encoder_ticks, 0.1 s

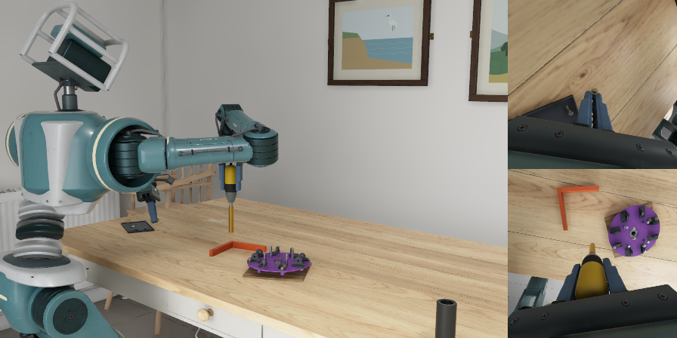R joints 93 42 -79 105 -85 102 39, 443 -167 238, 0 0 -100, 41 -91 0, 36. L joints 53 42 -45 62 84 -96 139, 523 308 49, -14 -42 -90, -75 -54 37, 4. Torso joints 353. Base. Camera -783 -1405 543, 72 68 -14, 68 -73 0
3106,2524,1144,3239,1085,3205,2497,36,2656,2522,1531,2749,3007,959,3634,4,353,0,0,2048

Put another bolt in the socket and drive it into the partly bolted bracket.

3111,2426,1134,3196,1079,3193,2552,0,2617,2482,1561,2760,3075,963,3537,0,358,0,0,2048
